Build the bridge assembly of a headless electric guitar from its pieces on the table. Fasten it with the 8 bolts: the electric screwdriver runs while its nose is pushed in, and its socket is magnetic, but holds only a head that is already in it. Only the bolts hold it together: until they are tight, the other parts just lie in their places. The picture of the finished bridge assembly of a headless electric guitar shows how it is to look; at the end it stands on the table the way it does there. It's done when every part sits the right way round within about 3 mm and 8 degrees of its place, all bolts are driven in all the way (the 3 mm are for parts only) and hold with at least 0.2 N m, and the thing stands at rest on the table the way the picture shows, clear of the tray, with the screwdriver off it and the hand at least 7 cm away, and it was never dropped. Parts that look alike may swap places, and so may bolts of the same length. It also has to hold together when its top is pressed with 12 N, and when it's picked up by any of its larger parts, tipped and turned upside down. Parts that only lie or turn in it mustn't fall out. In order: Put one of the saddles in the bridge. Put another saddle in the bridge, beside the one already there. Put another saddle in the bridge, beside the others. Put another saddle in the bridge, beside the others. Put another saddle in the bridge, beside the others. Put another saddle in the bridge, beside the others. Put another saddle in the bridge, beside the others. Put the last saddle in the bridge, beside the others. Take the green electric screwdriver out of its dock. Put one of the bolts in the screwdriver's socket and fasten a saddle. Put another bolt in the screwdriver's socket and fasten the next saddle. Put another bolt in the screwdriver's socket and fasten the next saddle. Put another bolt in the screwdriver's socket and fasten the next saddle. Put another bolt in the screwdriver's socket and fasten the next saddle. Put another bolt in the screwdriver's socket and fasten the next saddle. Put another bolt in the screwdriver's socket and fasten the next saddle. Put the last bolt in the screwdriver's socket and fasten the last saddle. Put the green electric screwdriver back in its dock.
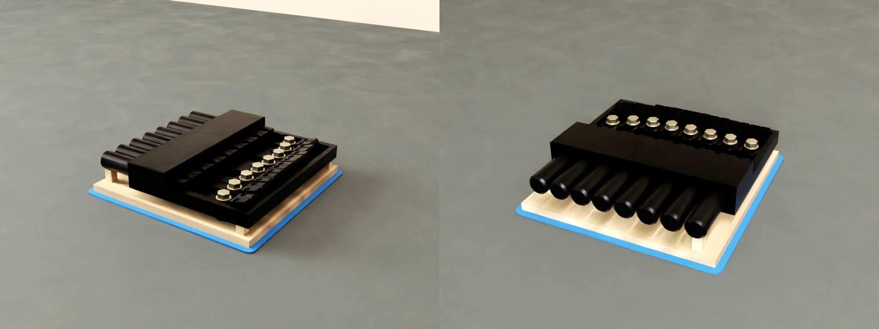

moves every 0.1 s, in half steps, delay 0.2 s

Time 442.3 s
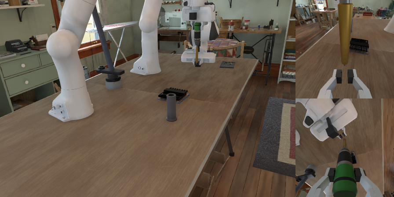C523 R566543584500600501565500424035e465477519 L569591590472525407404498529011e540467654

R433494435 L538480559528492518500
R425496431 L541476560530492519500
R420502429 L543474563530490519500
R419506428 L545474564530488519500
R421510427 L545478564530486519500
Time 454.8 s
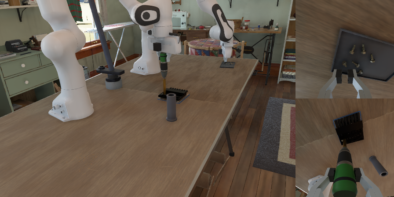C523 R517571537500600500565500424035e420457512 L640617688499600500487500401011e562485661

hold
hold
hold
hold
hold
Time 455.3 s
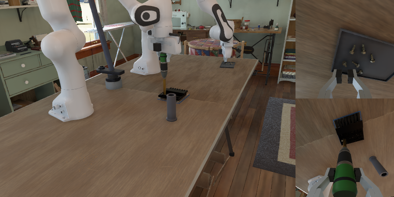C523 R517572537500600501565501424035e420457512 L640617688499600500487500401011e562485661

R500502500
R500498500
R500498500
R500500500
hold
R500500500
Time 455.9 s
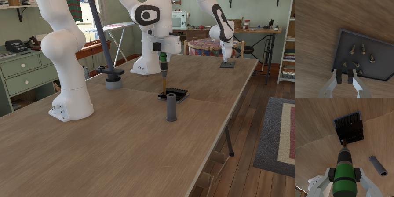C523 R517571537500600501565500424035e420457512 L640617688499600500487500401011e562485661

hold
hold
hold
hold
hold
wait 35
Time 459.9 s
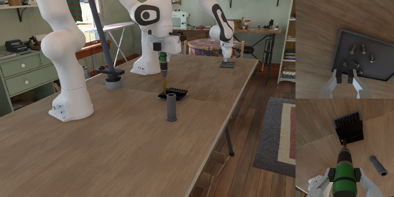C523 R517571537500600501565500424035e420457513 L640617688499600500487500401011e562485661

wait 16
R500496500 L499504498
R500492500 L497506499
R501488502e494498494 L497510499
R501484502 L499508498
R500484500 L501508497
R499486498 L503504501
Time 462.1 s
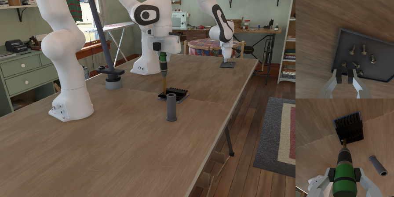C523 R517570537500600500565500424035e419457512 L640619688499600500487500401011e563486661

R502484499 L501504502
R500482500
R500480500 L500502500
R501476502 L500502500
R501474502 L500504500
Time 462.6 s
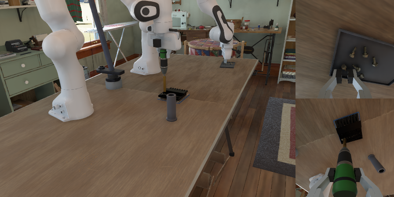C523 R517566536500600501565500424035e416457512 L640620688499600500487500401011e564486661

R501478502
R500486500
R500492500
hold
hold
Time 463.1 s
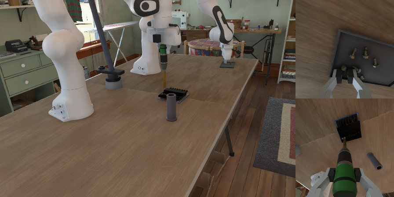C523 R517561537500600501565500424035e414456512 L640620688499600500487500401011e564487661

L500500500500500500489
hold
hold
hold
hold
hold
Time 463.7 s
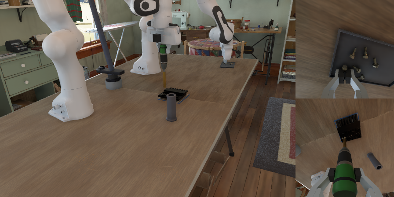C523 R517561537500600501565500424035e414456512 L640620688499600500487500401002e564487661

hold
hold
hold
hold
hold
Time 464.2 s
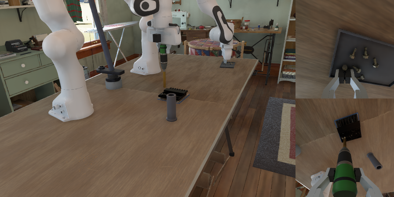C523 R517561537500600501565500424035e414456512 L640620688499600500487500401003e564487661

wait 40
L500492500
L499474498
L497454488496502498500
L494440466492508498500
L487438447487512498500
L483442429483518499500
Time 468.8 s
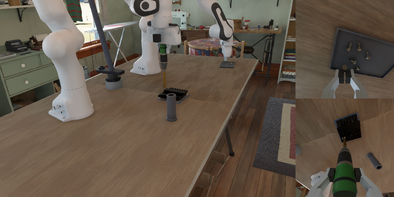C523 R517561537500600501565500424035e414456512 L639612685501600497485497401003e559481661

L477454420477522497500
L475464417474526495500
L469472418473526493500
L467476419473526490500
L465480418473526490500
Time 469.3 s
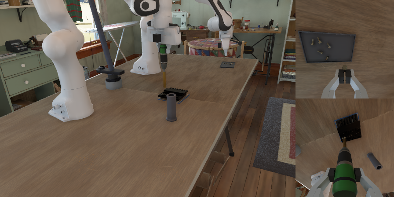C523 R517561537500600501565500424035e414456512 L633600664502597477464480409003e547471662

L461484421472526489500
L457484421471526487500
L456484419473524486500
L455482417473524486500
L449486416474524483500
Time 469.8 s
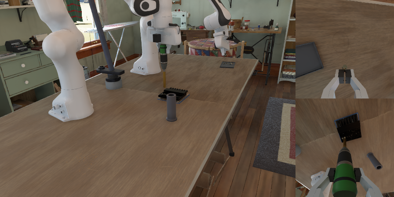C523 R517561537500600501565500424035e414456512 L622595643505589454441465427003e539466662

R500490500 L447490420474522483500
R500470500 L447496420472522482500
R509448506 L448496422472520482500
R526436517 L446494423474520481500
R546430526 L444492426475520478500
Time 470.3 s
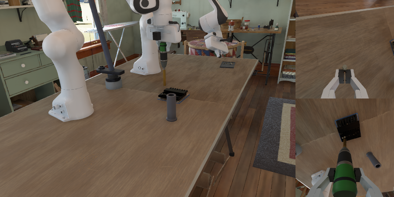C523 R518556537500600501565500424035e411456512 L608593621507574433422462450003e534463659

R562432533 L438494428474518476500
R570436539 L436494429472516477500
R574444544 L436494429474516476500
R577450549 L439492430474516476500
R579456550 L441494430474514476500
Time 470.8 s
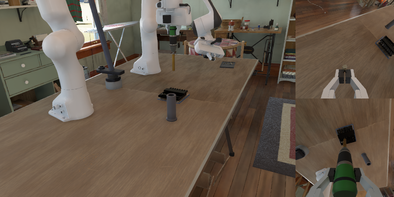C523 R534538546500600500565500424035e423457512 L592591602509555417408473472003e530462656

R580460552 L446494430475512473500
R580460552 L449494428475512473500
R580466552 L453496430477510477500
R585474552499500498500 L462500437479508480500
R583488553 L474500446483504484500
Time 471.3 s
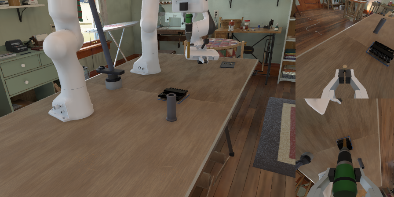C523 R555528560500600500565500424035e446464512 L578590583509534406401492487003e533463652

R577502549 L488498456489504490500
R564518541 L496496470494502494500
R545534529 L499498487
R528542518
R512540509
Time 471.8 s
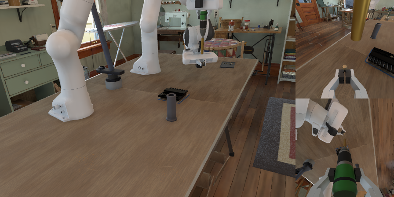C523 R573531571500600500565500424035e466478518 L574589573509524403400500490003e537466650

R504528502
R499512498
R499500498
hold
hold
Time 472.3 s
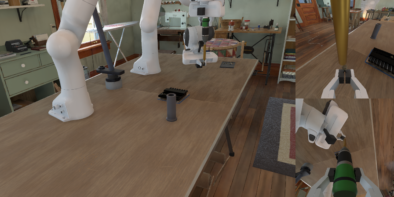C523 R575537573501600500565500424035e468480518 L574589573509524403400500490003e537466650

R500498500
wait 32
R497502502
R493506504
R496508505
R498506501
R498506501
R500504500
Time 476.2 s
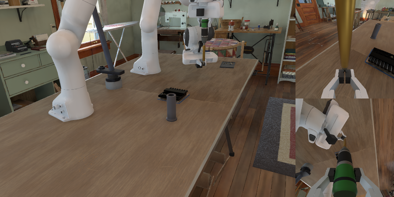C523 R574539573501600500565500424035e468480518 L574589573509524403400500490003e537466650

R500502500
R500504500
R500504500500512500500 L502498499
R500502500500528500500
R500502500500536500500
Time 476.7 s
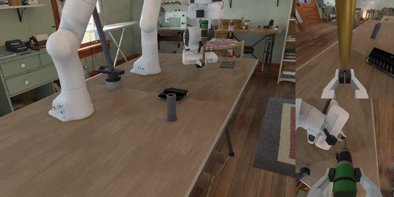C523 R574540573500600500564500423035e468480518 L574590573509525404400500490003e537466650

R500502500500536500500
R500502500501536502500
R500502500500536500500
R498500501500536500500
R498498501500536500500
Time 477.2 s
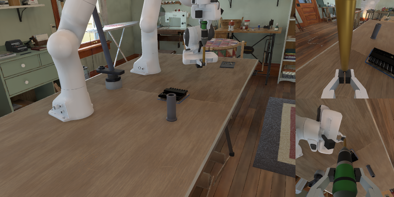C523 R574540573500600500535500406035e467479519 L574589573509524403400500490003e537466650

R499498498501538502500
R500500500500536500500
R500500500501536502500
R500500500501536502500
R498498501500536500500
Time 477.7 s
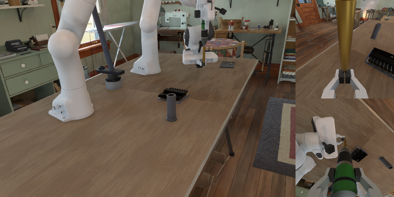C523 R574540573501600500501500400035e467479520 L574589573509524403400500490002e537466650

R498498501500536500500
R500498500501536502500
R499500498501534502500
R498500501500520500500
R498500501500502500500
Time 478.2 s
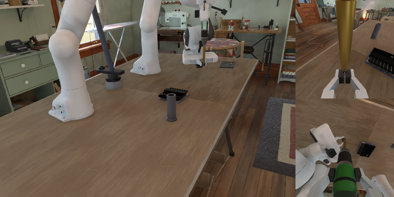C523 R574540573501600500467500406035e466479521 L574589573509525404400500490003e537466650

R500502500501492502500
R500500500501492502500
hold
R500500500500502500500
R500502500
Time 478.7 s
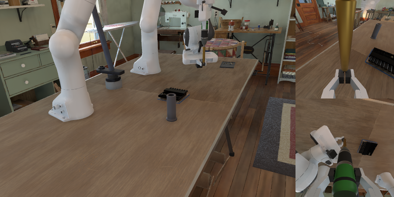C523 R574540573501600500466500406035e466479521 L574589573509525404400500490003e537466650

hold
hold
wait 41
L500498500500500500515
L500500500500500500508
hold
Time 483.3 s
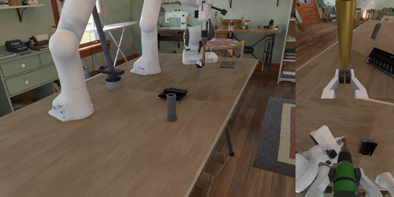C523 R574541573501600499465500406035e466479521 L574589573509525404400500490007e537466650

hold
R500494500
R500496500
hold
L498500513
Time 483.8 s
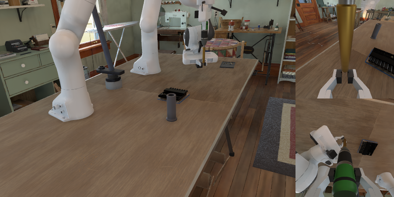C523 R574541573501600500465500406035e466479521 L574589573509525404400500490011e537466650

L498500532
R489498493 L511500554503500498500
R471498483 L528500570507502496500
R449498470 L547498577514504492500
R432498457 L557500578521506488500
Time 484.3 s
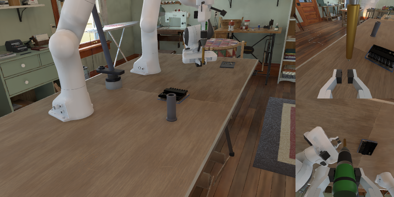C523 R571541572501600500465500406035e463476520 L577589583509527404400502491011e535464653

R422498444 L564502576528506485500
R418500438 L570502572532508483500
R417504436499502503500 L570500570534510482500
R416508439 L570500570534510482500
R417512440 L569500568535512484500
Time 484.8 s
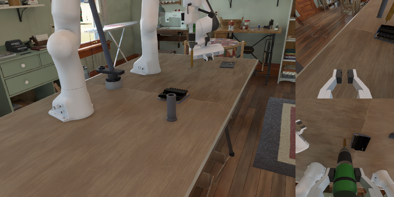C523 R551542557501600500464501407035e442462513 L594590603508548413401516500011e532462657

R416518439 L568504571535512484500
R417526440 L567506572535514484500
R420534445 L562508572535516484500
R429546452 L562506572534516487500
R443556460 L563506574534516487500
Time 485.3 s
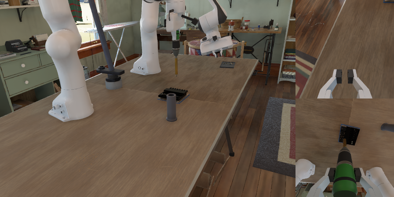C523 R529549542501600500464501407035e420457510 L611590622506571430406528520011e534463659

R462560472 L564506578534516487500
R481558484 L560506580533518489500
R492548495 L557510582533520492500
R498534501 L557514582533520492500
R501516502 L554518582533520492500
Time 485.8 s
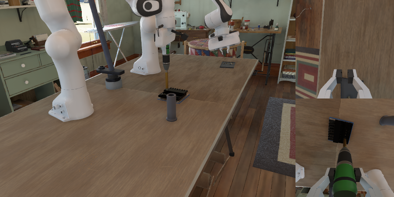C523 R520564535500600500464500407035e418456510 L627592643504588453414527544011e540467662

R500506500 L552520583533522492500
L546524587534522494500
L538532589532522495500
L531542586531522497500
L525552581529522499500
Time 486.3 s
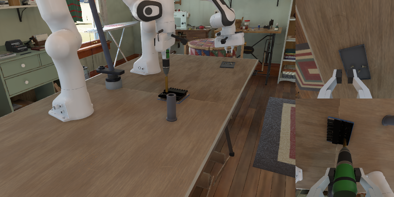C523 R520567535501600500464500407035e420457510 L640597666502598480427515567011e550473664

L517558567525518499500
L510562555519514500500
L503558536512508500500
L499550517506504499500
L498534504
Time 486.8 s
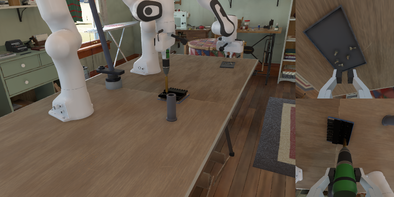C523 R520567535500600500464500407035e420457510 L644613683500600499438500579011e560482665

L499516498502500499500
hold
hold
hold
L500500500
hold
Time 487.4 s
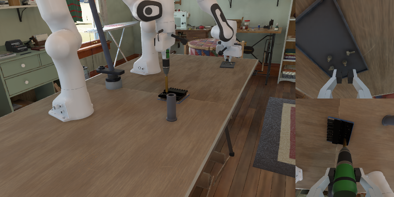C523 R520567535500600500464500407035e420457510 L644616684500600500438500579011e562485665

hold
hold
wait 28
R500500500
R502502499
R500504500
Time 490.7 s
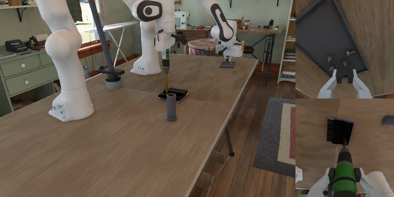C523 R520567535500600500464500407035e420457510 L644616684500600500438500579011e562485665

R500502500
R500504500
hold
hold
R500498500
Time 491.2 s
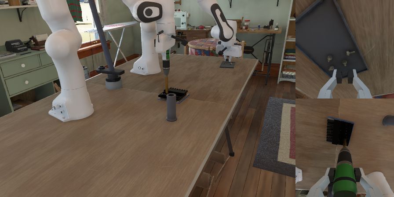C523 R520568535500600500464500407035e421457510 L644616684500600500438500579011e562485665

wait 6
R500500500
R500502500
R500502500
R502502499
R502502499
R500504500
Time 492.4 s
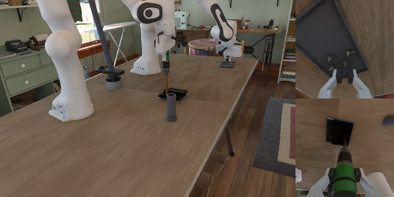C523 R520569535500600500464500407035e422457510 L644616684500600500438500579011e562485665

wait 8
R500502500
R500504500
R500508500
R500510500
hold
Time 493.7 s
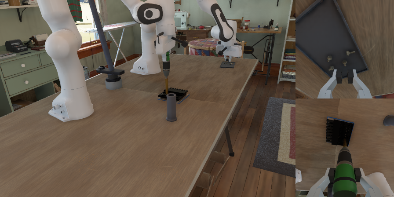C523 R520570535500600500464500407035e422457510 L644616684500600500438500579011e562485665

R499508498
hold
hold
hold
hold
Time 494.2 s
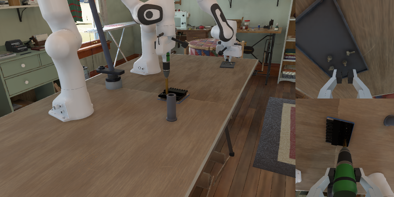C523 R520570535500600500464500407035e423457510 L644616684500600500438500579011e562485665

R500508500
hold
hold
hold
hold
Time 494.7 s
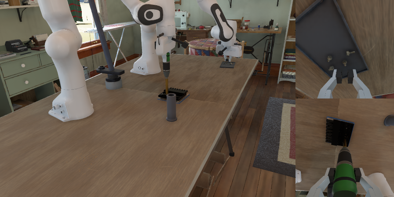C523 R520571535500600500464500407035e423457510 L644616684500600500438500579011e562485665

R497508499
hold
hold
R500506500
hold
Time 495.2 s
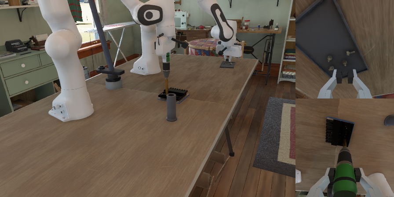C523 R520571535500600500464500407035e423457510 L644616684500600500438500579011e562485665

R500508500
hold
hold
hold
hold
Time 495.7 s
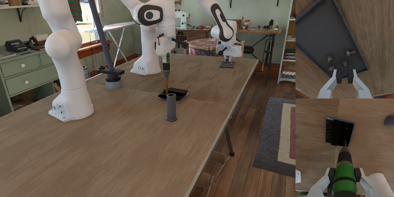C523 R520571535500600499464500407035e423457510 L644616684500600500438500579011e562485665

hold
R497508499
hold
hold
R500506500
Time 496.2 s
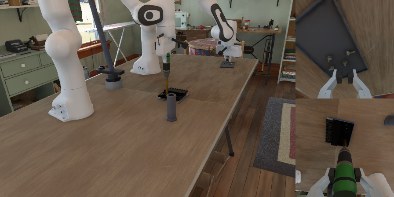C523 R520571535500600500464500407035e423457510 L644616684500600500438500579011e562485665

hold
hold
hold
hold
hold
